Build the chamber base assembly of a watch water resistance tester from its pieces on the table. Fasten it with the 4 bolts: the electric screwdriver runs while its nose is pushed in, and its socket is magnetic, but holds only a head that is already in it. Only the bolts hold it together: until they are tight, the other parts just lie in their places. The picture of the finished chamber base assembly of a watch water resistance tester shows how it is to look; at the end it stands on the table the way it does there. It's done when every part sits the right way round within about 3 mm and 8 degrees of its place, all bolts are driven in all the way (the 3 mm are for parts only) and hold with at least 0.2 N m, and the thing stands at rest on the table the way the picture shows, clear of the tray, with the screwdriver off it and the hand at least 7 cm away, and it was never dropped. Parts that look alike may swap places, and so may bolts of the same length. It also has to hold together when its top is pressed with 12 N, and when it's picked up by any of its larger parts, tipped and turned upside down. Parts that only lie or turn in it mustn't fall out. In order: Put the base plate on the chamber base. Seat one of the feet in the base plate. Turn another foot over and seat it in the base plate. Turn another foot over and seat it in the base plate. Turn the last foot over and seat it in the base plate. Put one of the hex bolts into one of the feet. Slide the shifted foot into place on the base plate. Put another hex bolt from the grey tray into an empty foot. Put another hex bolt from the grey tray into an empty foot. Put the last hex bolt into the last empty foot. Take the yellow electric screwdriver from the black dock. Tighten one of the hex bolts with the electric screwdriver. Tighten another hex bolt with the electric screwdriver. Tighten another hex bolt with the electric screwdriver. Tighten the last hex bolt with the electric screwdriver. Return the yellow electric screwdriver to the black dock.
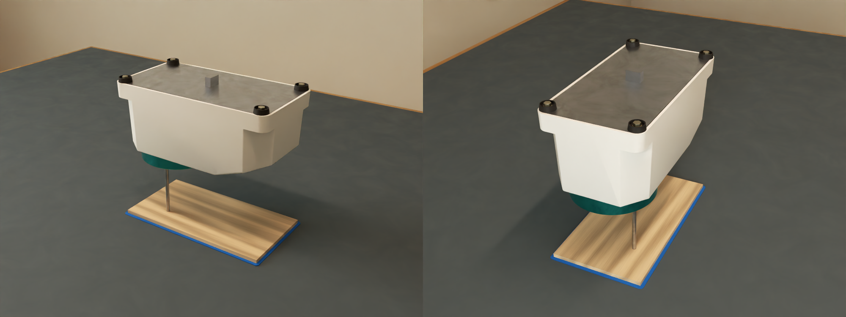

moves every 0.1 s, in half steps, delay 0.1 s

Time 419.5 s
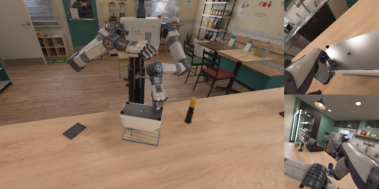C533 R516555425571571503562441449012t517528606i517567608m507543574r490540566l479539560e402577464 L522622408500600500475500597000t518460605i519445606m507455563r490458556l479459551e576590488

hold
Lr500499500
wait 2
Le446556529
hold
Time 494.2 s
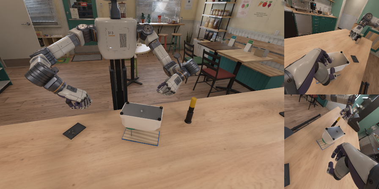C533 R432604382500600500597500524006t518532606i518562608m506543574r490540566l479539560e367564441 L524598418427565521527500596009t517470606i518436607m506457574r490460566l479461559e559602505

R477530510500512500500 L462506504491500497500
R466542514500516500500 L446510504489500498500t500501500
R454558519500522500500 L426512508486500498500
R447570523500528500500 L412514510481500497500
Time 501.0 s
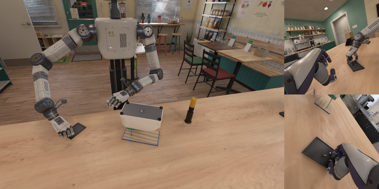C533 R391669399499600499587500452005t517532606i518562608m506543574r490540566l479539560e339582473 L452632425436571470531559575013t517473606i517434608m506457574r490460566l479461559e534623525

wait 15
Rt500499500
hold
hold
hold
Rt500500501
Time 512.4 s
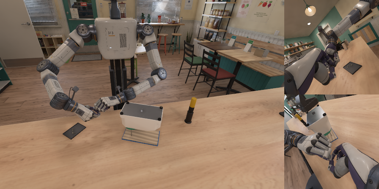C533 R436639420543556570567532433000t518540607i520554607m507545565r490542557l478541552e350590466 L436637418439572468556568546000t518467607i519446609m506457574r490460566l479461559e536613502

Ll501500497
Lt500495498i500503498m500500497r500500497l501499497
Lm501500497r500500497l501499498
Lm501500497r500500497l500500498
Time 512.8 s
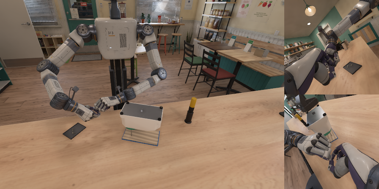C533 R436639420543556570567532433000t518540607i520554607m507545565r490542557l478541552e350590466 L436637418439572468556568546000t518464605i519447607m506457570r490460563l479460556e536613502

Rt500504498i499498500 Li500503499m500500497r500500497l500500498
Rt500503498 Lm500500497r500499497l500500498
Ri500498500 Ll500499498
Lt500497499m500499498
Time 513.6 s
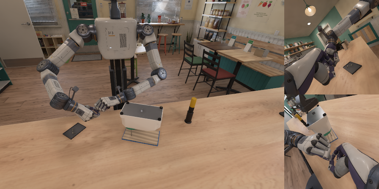C533 R436639420543556570567532433000t517541606i519552607m507545565r490542557l478541552e350590466 L436637418439572468556568546000t517463605i519448607m507456565r490458558l478459552e536614503

Rt500492500i499509501m500497506r500498507l501497504
Rt500492501i499509501m500500507l501498505 Li501503499
Rt500494500m500501505r500499505l501499504 Lt501497499
Rm500501504l500501503
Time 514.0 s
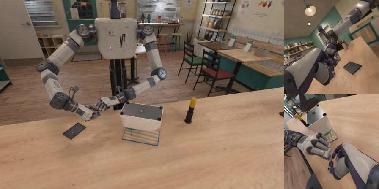C533 R436639420543556570567532433004t517533607i518561608m507543572r490540564l479538557e350590466 L436637418439572468556568546000t517463606i519448608m507456565r490458557l478459552e536613502

Rr500500502l500500501 Lt501496499
Rl500500501 Li500504498
hold
hold
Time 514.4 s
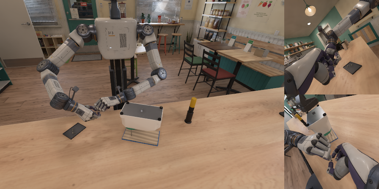C533 R436639420543556570567532433006t517532606i518562608m507543574r490540566l479539560e350590466 L436637418439572468556568546000t518463606i519448608m507456565r490458557l478459552e536613502

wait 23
R500498498
R497496496 L502496502
R494492491 L507494503
R492488487 L511490502
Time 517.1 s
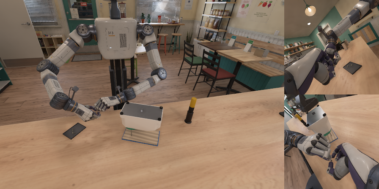C533 R436639419543556570567532433006t517532606i518562608m507543574r490540566l479539560e350590466 L437636418439572468556568546000t518463606i519448608m507456565r490458557l478459552e537613502

R492476485494500501500 L513486504502500498500
R492462485490498504500 L515480506
R492442489483498505500 L521468507503502493500
R495426493477498506500 L525456506506504489500
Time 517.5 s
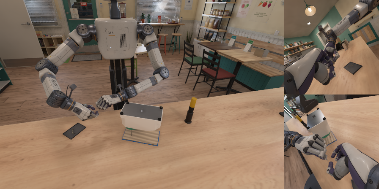C533 R434633416542560568567529432006t517532606i518562608m507543574r490540566l479539560e348586465 L440633419440573469557567547000t518463606i519448608m507456565r490458557l478459552e543609500

R498410498469498507500e464450502 L532440499511506482500
R500396502465496508500 L538432498515506477500
R505394507463496508500 L548428495518506471500
R510396515461496508500 L558430493521506466500
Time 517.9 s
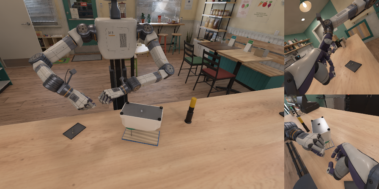C533 R433614415537577553568516428006t517532606i518562608m507543574r490540566l479539560e340576466 L447621420450583477568555549000t518463606i519448608m507456565r490458557l478459552e551599494

R515412518465496508500 L567442489521508464500
R515430518471496507500 L575458490521508464500
R515448516479498505500 L581472489521508466500
R512466514486498504500 L585486489521508468500
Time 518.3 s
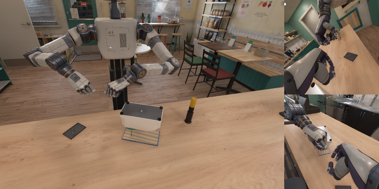C533 R436597418531589533569502428006t517532606i518562608m507543574r490540566l479539560e337570466 L463610418472596492581528552000t518463606i519448608m507456565r490458557l478459552e558584486

R509482509492498501500 L577498490518508471500
R505494503 L562504492514506475500
L543512493509504482500
L528516496506504489500
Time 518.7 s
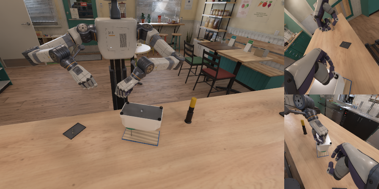C533 R438594419530591528569499428006t517532606i518562608m507543574r490540566l479539560e337569465 L477610417489599504586507550000t518463606i519448608m507456565r490458557l478459552e560577484

L514518500
L506516499502500498500
L502514500
L500510500
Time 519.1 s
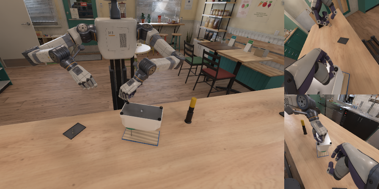C533 R438594419530591529569499428006t517532606i518562608m507543574r490540566l479539560e337569465 L482613417494600507587501549000t518463606i519448608m507456565r490458557l478459552e560577484

L498506500
hold
hold
hold
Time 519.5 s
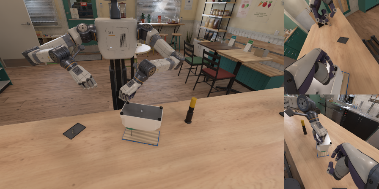C533 R438594419530591529569500428006t517532606i518562608m507543574r490540566l479539560e337569465 L481615417494600507587501549000t518463606i519448608m507456565r490458557l478459552e560577484

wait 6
Li501504497
Lt501497499
hold
hold
hold
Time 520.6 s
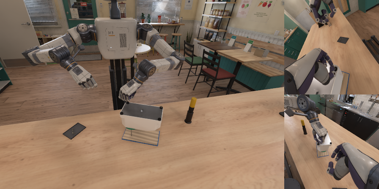C533 R438594419530591529569500428006t517532606i518562608m507543574r490540566l479539560e337569465 L481615417494600507587501549000t518463606i519448608m507456565r490458557l478459552e560577484

hold
hold
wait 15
Lt500496498i500503498
hold
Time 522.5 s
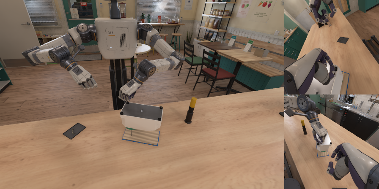C533 R438594419530591529569500428006t517532606i518562608m507543574r490540566l479539560e337569465 L481615417494600507587501549000t518463606i519448607m507456565r490458557l478459552e560577484

hold
hold
Li501504498
hold
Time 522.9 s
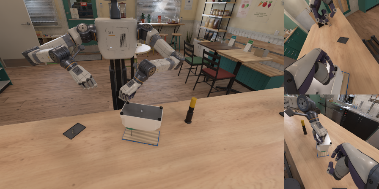C533 R438594419530591529569500428006t517532606i518562608m507543574r490540566l479539560e337569465 L481615417494600507587501549000t518463606i519448608m507456565r490458557l478459552e560577484

hold
hold
hold
hold
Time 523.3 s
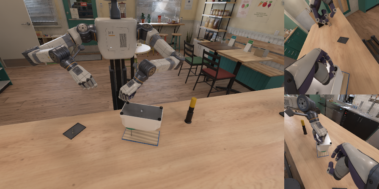C533 R438594419530591529569500428006t517532606i518562608m507543574r490540566l479539560e337569465 L481615417494600507587501549000t518463606i520448608m507456565r490458557l478459552e560577484

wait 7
Lt501496498
hold
hold
hold
hold
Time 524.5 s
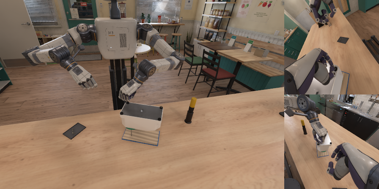C533 R438594419530591529569500428006t517532606i518562608m507543574r490540566l479539560e337569465 L481615417494600507587501549000t518463606i520448608m507456565r490458557l478459552e560577484

hold
hold
hold
hold
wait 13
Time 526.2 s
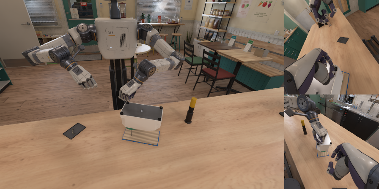C533 R438594419530591529569500428006t517532606i518562608m507543574r490540566l479539560e337569465 L481615417494600507587501549000t518463606i520448608m507456565r490458557l478459552e560577484

hold
hold
hold
hold
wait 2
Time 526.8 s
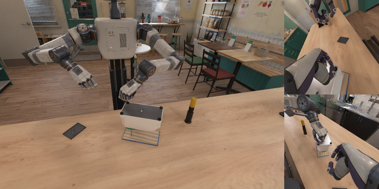C533 R438594419530591529569500428006t517532606i518562608m507543574r490540566l479539560e337569465 L481615417494600507587501549000t518463606i520448608m507456565r490458557l478459552e560577484

L502502500498500498500
L502506498493500497500
L502508498491500495500
L502508500491500495500
